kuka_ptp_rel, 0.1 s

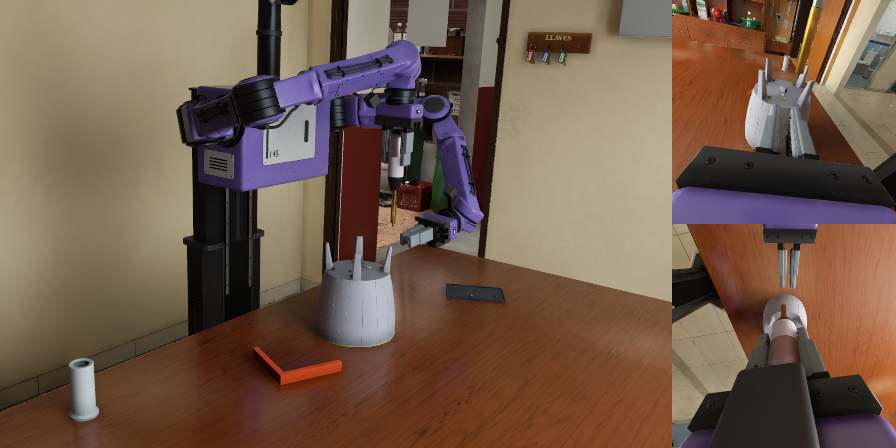R joints 105 23 98 90 57 129 112, 478 -35 377, 1 0 -100, 100 2 1, 35. L joints 97 29 42 82 53 -69 64, 497 10 186, -17 -97 -15, -98 17 1, 13. Torso joints 772. Base. Camera 1289 -1297 619, -59 77 -26, 79 62 4

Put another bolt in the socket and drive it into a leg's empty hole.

R: PTP_REL {A1 -0.65, A2 2.79, A3 0.05, A4 2.76, A5 0.02, A6 -0.39, A7 0.11}
R: GRIP(25.6)
L: PTP_REL {A1 2.69, A2 -2.62, A3 -1.14, A4 1.15, A5 -1.31, A6 3.99, A7 0.93}
L: GRIP(9.5)
